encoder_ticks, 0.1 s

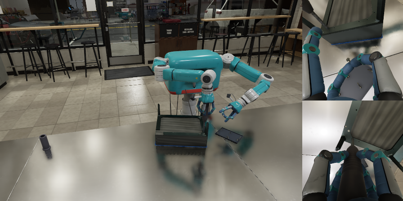R joints 95 32 -72 64 95 -94 -90, 560 -103 218, 1 2 -100, -79 61 0, 25, tips 0 -19 122, 19 0 122, 0 20 122, -19 0 122. L joints 58 48 -57 97 -74 47 -114, 482 61 124, 5 -80 -59, -92 -26 28, 0, tips 0 4 111, 75 0 122, 0 -6 111, -76 0 121. Torso joints 391. Base. Camera 1484 -544 793, -89 12 -45, 15 99 -3
3132,2411,1229,2780,3133,983,1020,25,0,-19,122,19,0,122,0,20,122,-19,0,122,2703,2599,1396,3156,1203,2579,751,0,0,4,111,75,0,122,0,-6,111,-76,0,121,391,0,0,2048

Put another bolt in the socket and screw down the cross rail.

3126,2408,1226,2777,3132,986,1018,10,-1,7,105,-14,-1,99,-2,-16,96,14,-1,99,2693,2598,1410,3149,1239,2580,620,0,0,1,108,75,0,122,0,1,105,-75,0,122,389,0,0,2048
